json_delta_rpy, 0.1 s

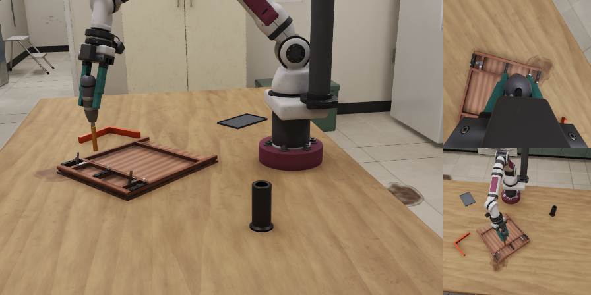R 508 20 951, 22 26 -94, 78 -62 1, 35. Camera 360 1285 1254, -13 -94 -33, -99 14 -2

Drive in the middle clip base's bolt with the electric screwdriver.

{"arm": {"position": {"x": -7.8, "y": 8.2, "z": -3.5}, "rotation": {"roll": 0.0, "pitch": 0.3, "yaw": 2.1}, "grip": 0.01}}
